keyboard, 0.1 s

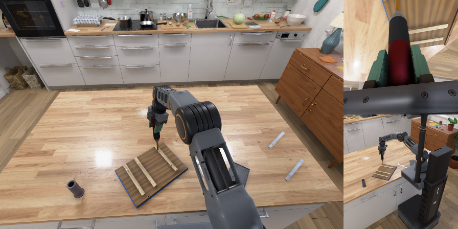R -83 614 569, -21 96 -16, 62 0 -78, 35. Base. Camera 829, 0 68 73, 100 0 0

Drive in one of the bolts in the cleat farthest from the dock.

> r5 x10
